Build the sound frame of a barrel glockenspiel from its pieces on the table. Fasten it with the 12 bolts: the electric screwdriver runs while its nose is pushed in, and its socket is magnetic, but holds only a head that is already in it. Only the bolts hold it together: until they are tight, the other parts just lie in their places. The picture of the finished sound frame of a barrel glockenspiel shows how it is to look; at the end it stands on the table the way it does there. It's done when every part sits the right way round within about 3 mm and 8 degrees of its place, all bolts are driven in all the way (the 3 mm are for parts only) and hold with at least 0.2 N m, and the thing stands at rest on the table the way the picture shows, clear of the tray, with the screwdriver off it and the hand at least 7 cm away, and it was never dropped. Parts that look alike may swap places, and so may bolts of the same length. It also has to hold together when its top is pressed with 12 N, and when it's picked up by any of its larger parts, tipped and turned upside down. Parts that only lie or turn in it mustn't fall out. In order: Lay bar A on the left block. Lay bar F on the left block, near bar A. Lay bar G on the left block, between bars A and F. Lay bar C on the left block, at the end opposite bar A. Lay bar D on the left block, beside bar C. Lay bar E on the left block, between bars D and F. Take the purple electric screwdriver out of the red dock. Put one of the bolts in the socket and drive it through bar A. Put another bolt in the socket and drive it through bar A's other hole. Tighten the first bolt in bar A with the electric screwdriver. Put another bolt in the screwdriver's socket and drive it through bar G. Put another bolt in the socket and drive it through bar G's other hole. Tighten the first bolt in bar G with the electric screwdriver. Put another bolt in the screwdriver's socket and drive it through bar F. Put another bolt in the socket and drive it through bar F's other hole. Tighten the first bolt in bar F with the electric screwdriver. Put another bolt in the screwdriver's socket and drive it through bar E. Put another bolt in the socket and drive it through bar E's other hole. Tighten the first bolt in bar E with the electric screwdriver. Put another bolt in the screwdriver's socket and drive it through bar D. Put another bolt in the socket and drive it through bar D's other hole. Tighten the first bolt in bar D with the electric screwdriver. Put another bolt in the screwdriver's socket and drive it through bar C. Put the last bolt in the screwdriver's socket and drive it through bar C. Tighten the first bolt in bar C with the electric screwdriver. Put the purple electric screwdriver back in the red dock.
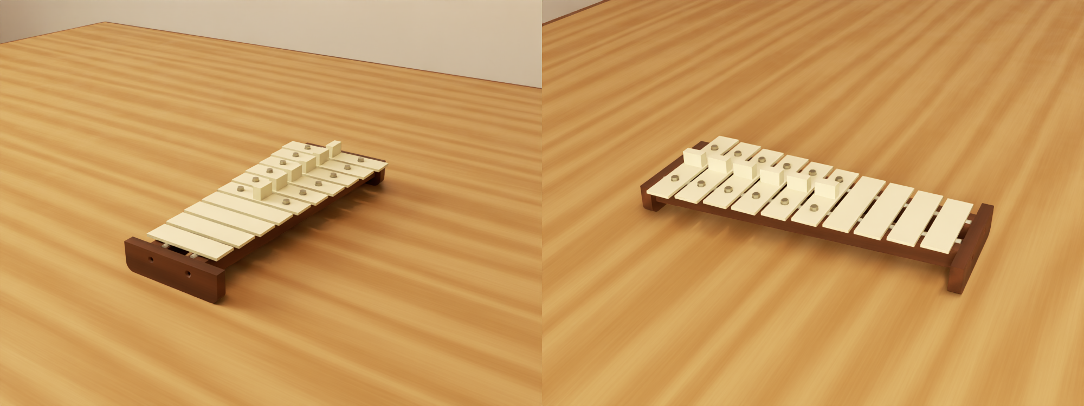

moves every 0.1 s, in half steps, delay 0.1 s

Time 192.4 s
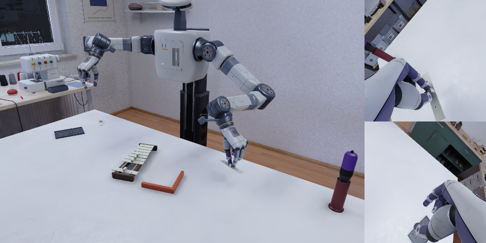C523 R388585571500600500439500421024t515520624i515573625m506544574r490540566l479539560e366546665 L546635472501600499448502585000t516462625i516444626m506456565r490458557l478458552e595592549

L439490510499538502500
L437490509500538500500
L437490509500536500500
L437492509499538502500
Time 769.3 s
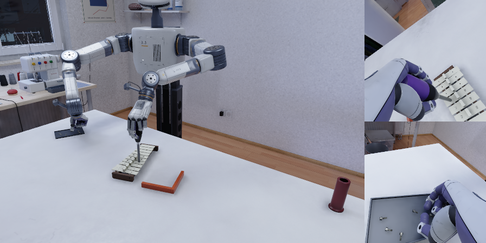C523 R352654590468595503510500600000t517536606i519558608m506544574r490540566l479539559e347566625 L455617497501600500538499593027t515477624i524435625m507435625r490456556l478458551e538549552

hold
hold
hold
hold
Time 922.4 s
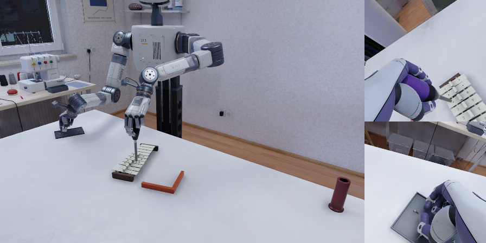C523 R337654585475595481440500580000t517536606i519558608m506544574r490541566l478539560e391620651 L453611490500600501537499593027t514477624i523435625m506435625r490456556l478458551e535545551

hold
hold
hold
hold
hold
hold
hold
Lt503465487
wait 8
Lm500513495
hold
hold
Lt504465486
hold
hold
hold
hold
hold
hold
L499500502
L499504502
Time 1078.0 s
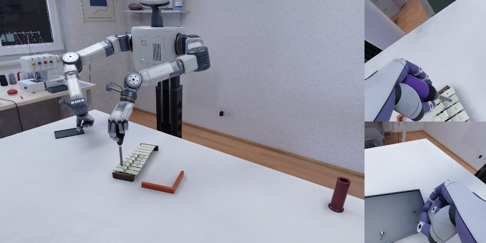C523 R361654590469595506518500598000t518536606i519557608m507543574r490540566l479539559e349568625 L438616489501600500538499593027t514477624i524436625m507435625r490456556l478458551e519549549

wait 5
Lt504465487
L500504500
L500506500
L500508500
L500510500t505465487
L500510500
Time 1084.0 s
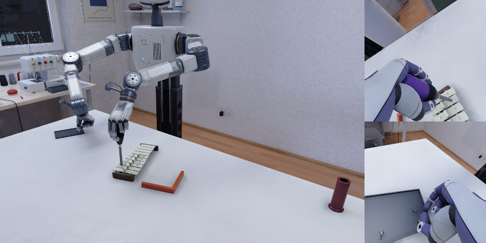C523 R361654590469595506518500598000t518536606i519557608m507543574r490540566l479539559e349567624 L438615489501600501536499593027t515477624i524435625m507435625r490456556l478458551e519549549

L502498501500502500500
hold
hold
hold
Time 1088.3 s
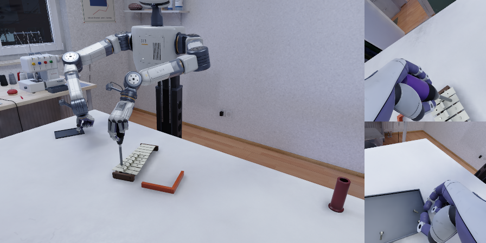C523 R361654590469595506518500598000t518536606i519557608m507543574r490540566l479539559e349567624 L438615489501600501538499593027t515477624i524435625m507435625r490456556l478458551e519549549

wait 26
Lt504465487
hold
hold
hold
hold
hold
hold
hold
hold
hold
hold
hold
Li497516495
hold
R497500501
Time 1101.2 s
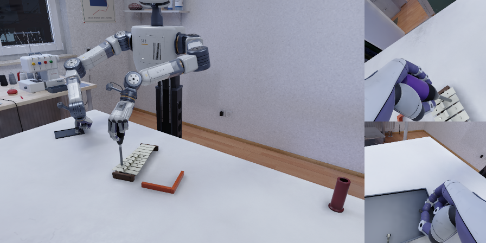C523 R358658591469595506518500598000t517539606i519552608m507545563r490543556l478542551e350577630 L438615489501600501538499593027t514477624i524435625m506435625r490456556l478458551e519549549

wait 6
Rt501506496
Rt500503498i500498499
Rt500499500i500501500
Rt500497500i500503500
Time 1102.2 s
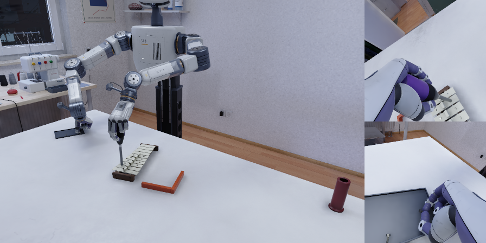C523 R358658591469595506518500598000t517539606i519552608m507545563r490543556l478542551e350577630 L438615489501600501538499593027t514477624i524435625m506435625r490456556l478458551e519549549

Rt500495500i499505500
Rt500493501i499507500m500498503r500499502l500499503
Rt500495500i499507500m500499506r500498506
Rt500499500i499507500l501498506
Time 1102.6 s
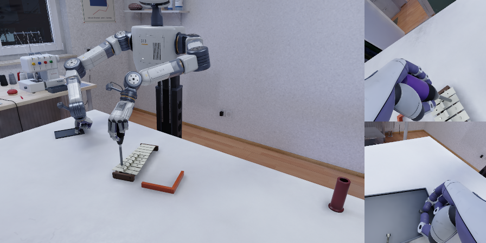C523 R358658591469595506518500598001t517534607i519556607m507544564r490542557l478541552e350577630 L438615489501600501538499593027t514477624i524435625m506435625r490456556l478458551e519549549

Rt500502500m499500506r500499503l501500504
Ri499504501m499500506r500500502l500500503
Rm500499504r500500502l500500502
Ri500501501m500500502
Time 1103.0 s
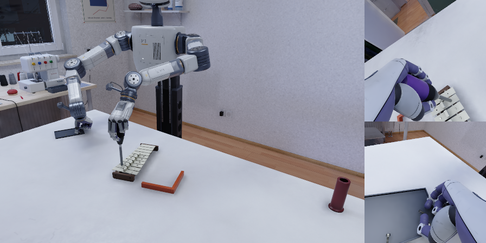C523 R358658591469595506518500598003t517535607i518561607m506543572r490541562l478540557e350577630 L438615489501600501538499593027t514477624i524435625m506435625r490456556l478458551e519549549

Rm500500501r500500502
Ri500500501r500500502l500500501
Ri500499501m500500501r500500502
hold
Ri500498500l501499501
hold
R500498500t500500499i500498499
R504486500t501504497i501495497m500500499r500500499l500500499
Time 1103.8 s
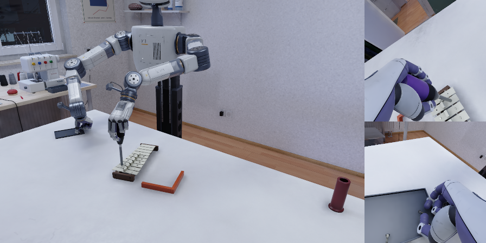C523 R358658591469595506518499598002t517535607i518561608m506543574r490540566l479539560e350577630 L438615489501600501538499593027t514477624i524435625m506435625r490456556l478458551e519549549

R510476498t502508495i502491495m500500497r500500497l500500497
R515476496t502511494i502489494l501500497e495484496
R515486496t501508496i501492496m500500497r500500497
R510498498t499495504i499505504m500500502r500500502l500500502e502488490 L500496500
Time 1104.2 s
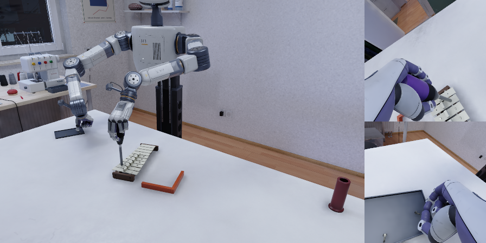C523 R360654591469595506518500598000t518541603i520553604m506543571r490540563l479539557e349574629 L438615489501600501538499593027t514477624i524435625m506435625r490456556l478458551e519549549

R504504500t499495503i499505504l500500502
Rm500500502
Rm500501502r500500502l500500501
hold
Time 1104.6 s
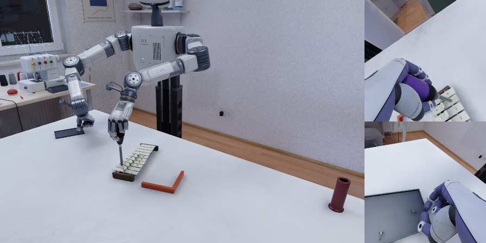C523 R361654590469595506518500598000t517536606i519557608m507543574r490540566l479539559e349574628 L438615489501600501538499593027t514477624i524435625m506435625r490456556l478458551e519549549

hold
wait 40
R497500501
R493502501500502500500
R486504503500506500500
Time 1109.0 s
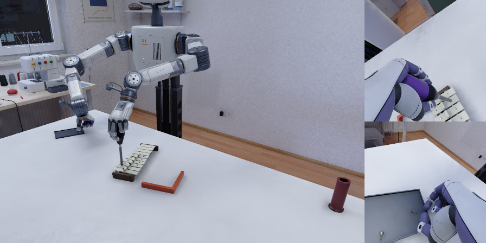C523 R360655590469595506519500598000t517536606i519558608m507544574r490540566l479539559e349574628 L438615489501600501538499593027t514477624i524435625m506435625r490456556l478458551e519549549

R483506504500508500500i500501500
R485508504498508499500
R490512502498508499500
R495512502
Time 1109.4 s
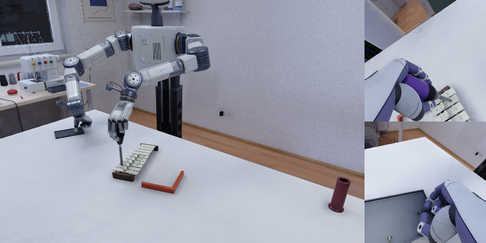C523 R357656591469595507525500597000t517536606i519558608m506544574r490540566l479539559e349574629 L438615489501600501538499593027t514477624i524435625m506435625r490456556l478458551e519549549

R497510501
R498508499
R500506500
hold
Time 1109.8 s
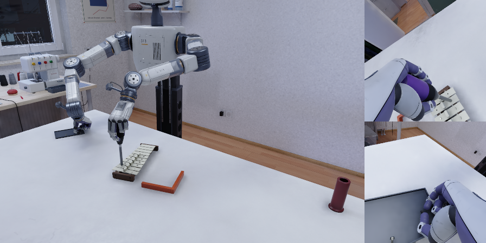C523 R357658591469595508525500597000t517536606i519558608m506544574r490540566l479539559e349575629 L438615489501600501538499593027t514477624i524435625m506435625r490456556l478458551e519549549

hold
hold
hold
Ri499500500
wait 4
R500502500
hold
hold
Ri499501501
hold
Rt500502500i500497500
Rt500504500i500495500
Ri501495500
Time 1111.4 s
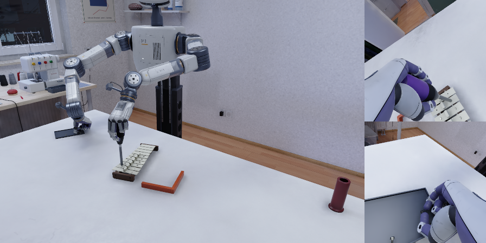C523 R357658591470595508525500597000t517538606i519556608m507544574r490540566l479539559e349575629 L438615489501600501538499593027t514477624i524435625m506435625r490456556l478458551e519549549

Rt500503500i501495500
Rt500503500
Rt500503500
Rt500500499i500499499m500500499r500500499
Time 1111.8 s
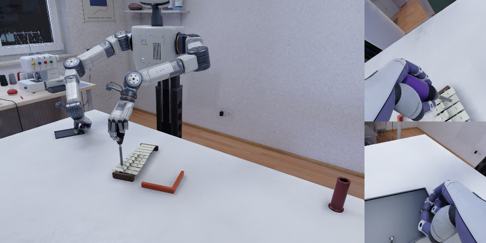C523 R357658591469595508525500597000t517540607i519553609m507544574r490540566l479539559e349575629 L438615489501600501538499593027t514477624i524435625m506435625r490456556l478458551e519549549

Rt500501498i500498498m500500497r500500497l500501498
hold
Rt500502499i500497499m500500497r500500497l500500497e506532516
Rm500500497r500500497l500500498
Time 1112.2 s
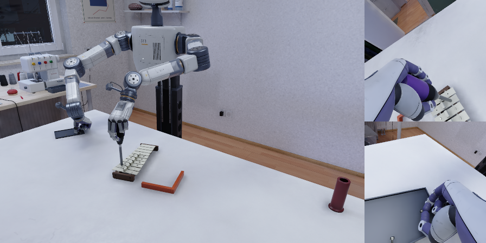C523 R357658591470595507525501597000t517539606i519552608m507544571r490540563l479540557e350578630 L438615489501600501538499593027t514477624i524435625m506435625r490456556l478458551e519549549

Rm500500497l500500498
Rr499501498 Lt503465487
Rt501503499
R500498500
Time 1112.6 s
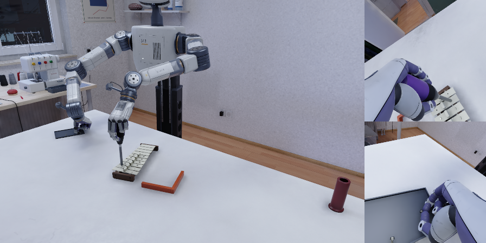C523 R357658591469595508525500597000t517539606i519552608m507544569r490541561l478540555e350579631 L438615489501600501538499593027t514477624i524435625m506435625r490456556l478458551e519549549

R499496502
R499494502
R500492500
Re498490495
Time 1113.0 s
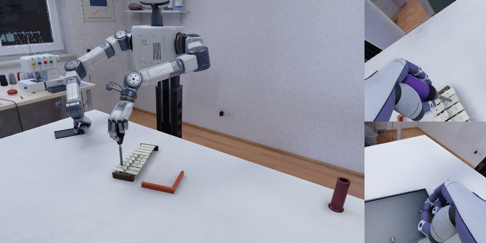C523 R357657591469595508525500597000t518539606i519552608m507544569r490541561l478540555e349579632 L438615489501600501538499593027t514477624i524435625m506435625r490456556l478458551e519549549

hold
hold
hold
hold
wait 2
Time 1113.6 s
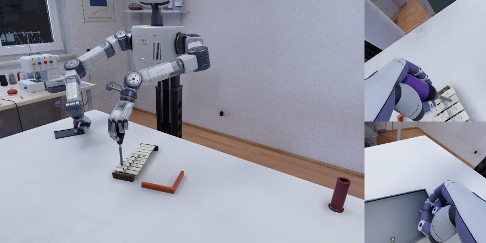C523 R357657591469595508525500597000t518539606i519552608m507544569r490541561l478540555e349578631 L438615489501600501538499593027t514477624i524435625m506435625r490456556l478458551e519549549

Rt500505497i501495497m500500499r500501499l501501499
Rt500506496i501494496m500500497r500501498l501501498
Rr500501497
Rm500500497l500501498
Rt501506497m500500497r500501497l500500498
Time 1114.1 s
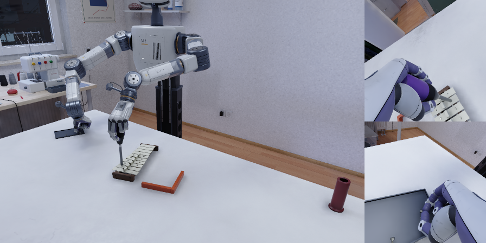C523 R357657591469595508525500597000t517539606i519552608m507544566r490542558l479541553e349578631 L438615489501600501538499593027t514477624i524435625m506435625r490456556l478458551e519549549

Rl500501498
Rm500501498
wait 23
Rt501507496
R500492500500504500500t502512493i503489492m500499501r500500501l500499501 L501494503
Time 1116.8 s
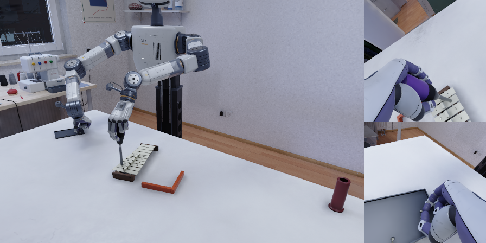C523 R357657591469595508525500597000t517539606i519552608m507545563r490543556l478542551e349578631 L438615489501600501538499593027t514477624i524435625m506435625r490456556l478458551e519549549

R502482501500508500500t503518488i504484487e495486498 L500490504
R503478499500514500500t503519487i504483486r500501500 L499484506500502500500
R503480497500524500500m500501500l500500499e494484493 L499482508500506500500
R504482495500532500500m500501499 L497482512500508500500
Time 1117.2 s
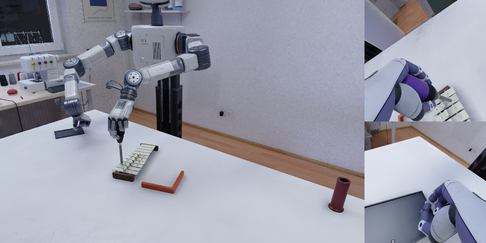C523 R357653591470595511536500593000t518540606i519552608m507544564r490543557l478541552e348575630 L438613490501600501539499592027t514477624i524435625m506435625r490456556l478458551e520548549

R505482493500536500500r500500499 L494480513500510500500
R508482492500538500500 L494480515500510500500
R510482493500538500500l501501500 L495482517500510500500
R510482493500536500500 L496480520500512500500
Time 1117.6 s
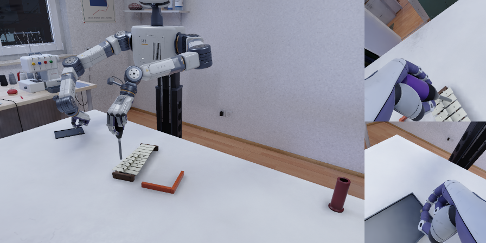C523 R359650589474595519560500580000t518540606i519552608m507545563r490543556l478541551e348574631 L437609493501600501546499589027t514477624i524435625m506435625r490456556l478458551e522546549

R508484492500536500500 L497480523500512500500
R508486491500538500500 L497480523500510500500
R510486491501538498500 L496480524500510500500
R511486490500536500500 L493478525500510500500
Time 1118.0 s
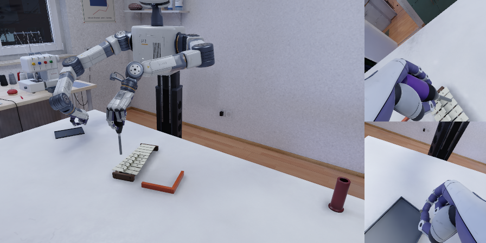C523 R361646588481595526580500560000t518540606i519552608m507545563r490543556l478542551e347575632 L436606498501600500553499585027t514477624i524435625m506435625r490456556l478458551e525545550

R511486490500536500500e489494510 L493480525502510501500
R510486491498538499500 L494482524502510501500e508488501
R510488491498538499500e488498519 L496482524500512500500
R512490492500538500500 L495482526500512500500e506486501
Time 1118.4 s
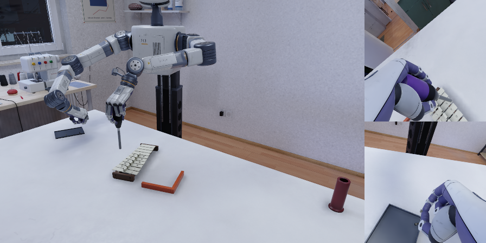C523 R364643585488595529593500536000t518540606i519552608m507545563r490543556l478542551e345573635 L434602503500600500560500580027t514477624i524435625m506435625r490456556l478458551e527543550

R514490493500536500500e487508520 L494486528501510498500m500514494
R512484488498536499500 L492478523500510500500e504486500
R514490493500536500500e486512527 L495486526500510500500
R513486490500538500500 L493478525499510502500i497516494
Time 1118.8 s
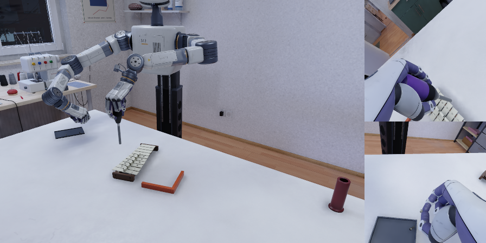C523 R367641583497595531600500509000t518540606i519552608m507545563r490543556l478542551e342574639 L433598508501600500566500575027t514477624i524435625m506435625r490456556l478458551e528541550

R516492494500538500500 L495486531501510498500e504490500
R514486489500538500500e488500527 L493478525500510500500
R516490489501536498500 L491484526500510500500e502488501
R516492489505536498500 L492488527500510500500
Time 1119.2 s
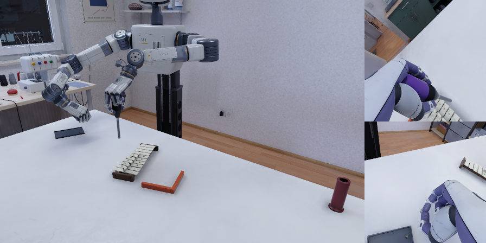C523 R371639582506594532598500481000t518540606i519552608m507545563r490543556l478542551e340575645 L432596515501600500571499570027t514477624i523435625m506435625r490456556l478458551e529540550

R515490487508536497500 L490480524500510500500
R517494490511536496500 L495486526503510499500
R516492489511536496500 L492482527500510500500
R516492489511534496500 L492482527500510500500
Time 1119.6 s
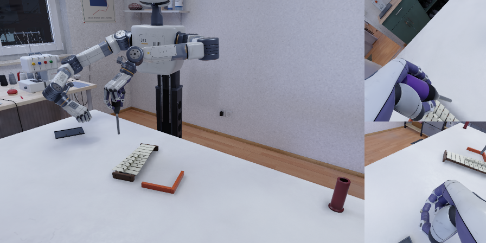C523 R375637579517592536590500456000t518540606i519552608m507545563r490543556l478542551e339575648 L430592520501600500576499565027t514477624i523435625m506435625r490456556l478458551e530538550

R516492489510534493500 L492484527500510500500
R516492489510536491500 L494484528500510500500
R516492489510534491500 L494486528500510500500
R516492488509534489500 L494486528500510500500
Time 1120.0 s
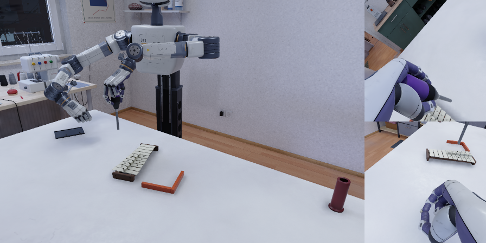C523 R379635577531587537575501434000t518540606i519552608m507545563r490543556l478542551e338576651 L428590526501600500581499559027t514477624i523435625m506435625r490456556l478458551e530537550

R516494488509534489500 L492486527500510500500i498516495
R516494489509534489500 L491484526500510500500
R515492491510534487500e490498522 L490484528500510500500
R517492492508534486500 L493484530500510500500e497488501
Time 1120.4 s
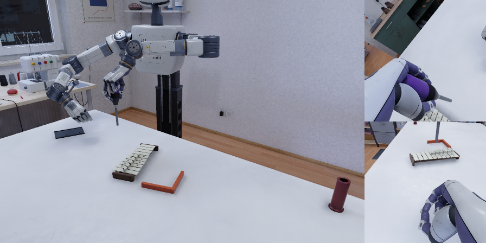C523 R383633574548581533556500417000t518540606i519552608m507545563r490543556l478542551e337576655 L426587532501600499585499552027t515477624i523435625m506435625r490456556l478458551e530536550

R517494490508532486500 L493484530500510500500
R517494490507532484500 L494484528500510500500
R517492490505534483500 L494486528502512501500
R517494490505534483500 L495486526502512501500
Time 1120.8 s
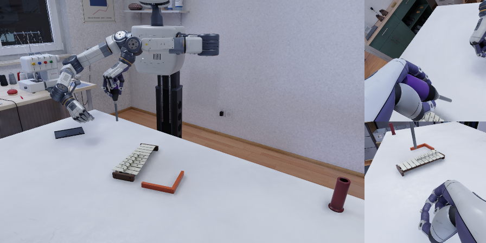C523 R387631571564573524534500406000t518540606i519552608m507545563r490543556l478542551e336577660 L425584538501600500589499546027t515477624i523435625m506435625r490456556l478458551e529534550

R522494490505532483500 L494486528500510500500
R522494490504532480500 L494488528500510500500
R521494492503530479500 L494486524500510500500
R523494493501530478500 L494486524500510500500
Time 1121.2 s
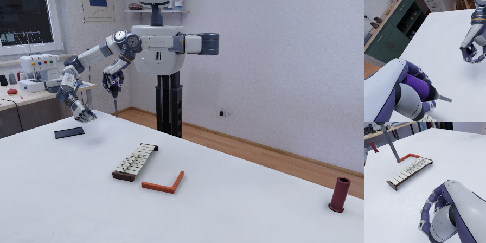C523 R392630568578562509511500401000t518540606i519552608m507545563r490543556l478542551e336580666 L424582543501600500592499538027t515477624i523435625m506435625r490456556l478458551e529533550

R526492490500528476500 L493486525500512500500
R532494486501520472500 L494488524500512500500
R538494482499510467500 L493488521500510500500
R540494478498502464500e531550485 L493490521500510500500
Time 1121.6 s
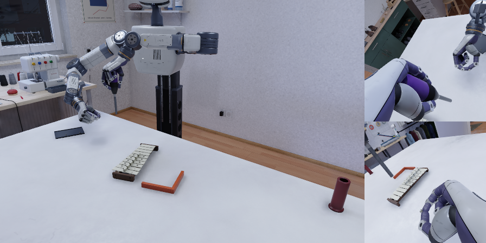C523 R400627565590544497496500400000t518540606i519552608m507545563r490543556l478542551e340586668 L422579548501600499595499531027t515477624i523435625m506435625r490456556l478458551e528533550

R538496477498500464500 L495490522500510500500e493490501
R538494477499500462500e546560485 L495490522500510500500
R541494481497500462500e560570492 L494492519500510500500
R542494484496502463500i504483487e570572494 L495492517500512500500
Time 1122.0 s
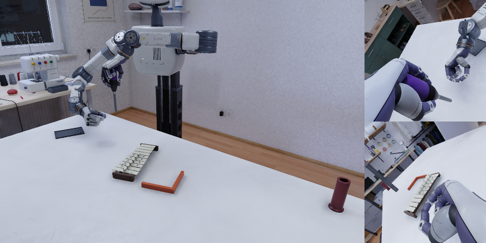C523 R408625560598518497497500400000t518540606i519552608m507545563r490543556l478542551e349599664 L421578552501600499597499523027t515477624i523435625m506435625r490456556l478458551e527531550

R544494484499502462500e573568493 L497494516500512500500
R538494488500500465500 L499496513500510500500
R534496491498500471500e562546492 L498498510500508500500
R529496493498500475500 L499496508500506500500
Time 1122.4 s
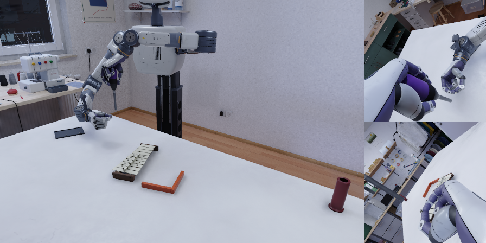C523 R417623557600493496496500400000t517540606i519552608m507545563r490543556l478542551e364611663 L420578555501600499599499516027t515477624i523435625m506435625r490456556l478458551e526531550

R523498497500500480500e547530497 L499498506500504500500
R519496497501500487500 L500498504500504500500
R516496498501500494500e524514500
R512496499499500497500
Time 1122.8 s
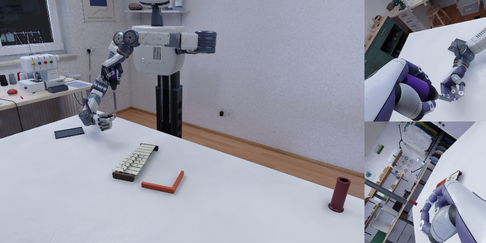C523 R421622557598483496496501400000t517540606i519552608m507545563r490543556l478542551e371616663 L420577556501600499599499513027t515477624i523435625m506435625r490456556l478458551e526532550

R509498500 L502500501
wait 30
Lt502465487
hold
hold
hold
